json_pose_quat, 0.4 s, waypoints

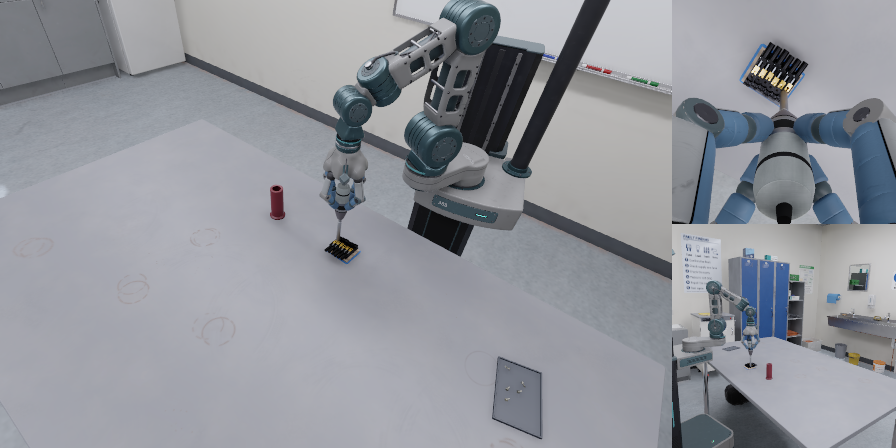R 358 -262 170, 1 0 -100, -44 -90 0, 29, tips 0 -25 155, 24 0 155, 0 24 155, -24 0 155. Base. Camera 1090 -16 785, -70 -24 -67, -39 92 7
{"arm": {"position": [0.358, -0.262, 0.170], "rotation": [0.002, -0.974, 0.227, -0.002], "gripper": 0.029, "thumb": [0.000, -0.025, 0.155], "index": [0.024, 0.000, 0.155], "middle": [0.000, 0.024, 0.155], "ring": [-0.024, 0.000, 0.155]}, "base": [0.000, 0.000, 0.000]}

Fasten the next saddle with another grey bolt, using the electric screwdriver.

{"arm": {"position": [0.358, -0.262, 0.173], "rotation": [0.001, -0.974, 0.226, -0.002], "gripper": 0.015, "thumb": [0.000, -0.005, 0.144], "index": [-0.009, 0.003, 0.133], "middle": [0.000, -0.009, 0.133], "ring": [0.010, 0.003, 0.132]}}
